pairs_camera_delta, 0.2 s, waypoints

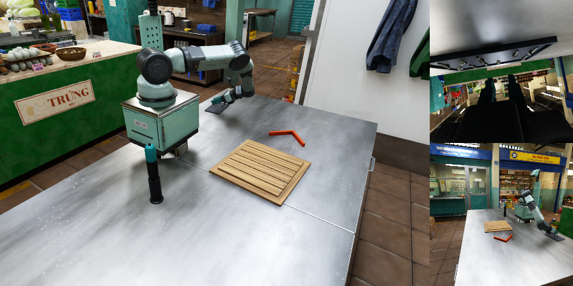R -1 -252 1533, -83 22 52, -37 49 -79, 25. Camera 649, 2 -85 -53

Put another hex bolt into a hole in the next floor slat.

position x=+0 y=+2 z=+1 rotation rx=+0.2 ry=+0.1 rz=+0.1
